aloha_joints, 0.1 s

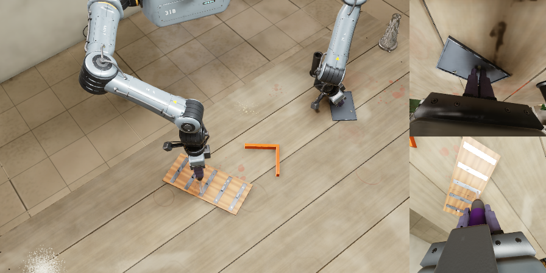R joints 92 21 -117 87 -63 3 77, 506 -122 178, 0 0 -100, 98 -18 0, 33. L joints 69 60 -127 94 -58 -34 -130, 290 520 24, -8 47 -88, -98 -18 0, 8. Torso joints 672. Base. Camera 1356 -250 1563, -57 11 -81, 28 96 -7
[1.206, 1.049, -2.208, 1.643, -1.005, -0.588, -2.272, 0.09, 1.599, 0.361, -2.046, 1.520, -1.100, 0.047, 1.341, 0.36, 0.672, 0.000, 0.000, 0.000]

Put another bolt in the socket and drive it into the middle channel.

[1.203, 1.045, -2.208, 1.641, -1.004, -0.589, -2.269, 0.10, 1.601, 0.361, -2.045, 1.521, -1.101, 0.048, 1.342, 0.00, 0.672, 0.000, 0.000, 0.000]
